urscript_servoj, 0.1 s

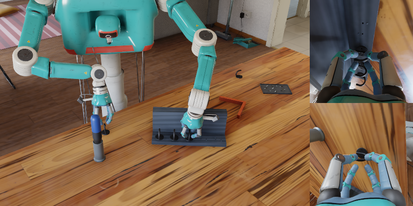R joints 60 24 -88 105 40 -78 -44, 370 -46 813, 30 4 -95, -77 60 -22, 27, tips 0 -20 123, 20 0 123, 0 20 123, -20 0 123. L joints 61 36 -73 47 -90 84 57, 504 303 816, -30 -5 -95, 77 58 -27, 26, tips 0 19 123, 19 0 123, 0 -20 123, -19 0 123. Torso joints 512. Base. Camera 1631 11 1702, -83 11 -54, 13 99 0
servoj([1.0446, 0.4212, -1.5417, 1.8246, 0.6999, -1.3675, -0.7682]) # right
rq_move(201) # right
set_thumb([0.000, -0.020, 0.123]) # right
set_index([0.020, 0.000, 0.123]) # right
set_middle([0.000, 0.020, 0.123]) # right
set_ring([-0.020, 0.000, 0.123]) # right
servoj([1.0697, 0.6233, -1.2673, 0.8232, -1.5677, 1.4741, 0.9883]) # left
rq_move(203) # left
set_thumb([0.000, 0.019, 0.123]) # left
set_index([0.019, 0.000, 0.123]) # left
set_middle([0.000, -0.020, 0.123]) # left
set_ring([-0.019, 0.000, 0.123]) # left
set_torso([0.512])
set_base([0.000, 0.000, 0.0000])

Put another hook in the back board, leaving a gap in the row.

servoj([1.0389, 0.4138, -1.5461, 1.7998, 0.6940, -1.3515, -0.7768]) # right
set_thumb([0.000, -0.020, 0.122]) # right
set_index([0.020, 0.000, 0.122]) # right
set_thumb([0.000, 0.020, 0.123]) # left
set_base([0.000, 0.000, 0.0002])
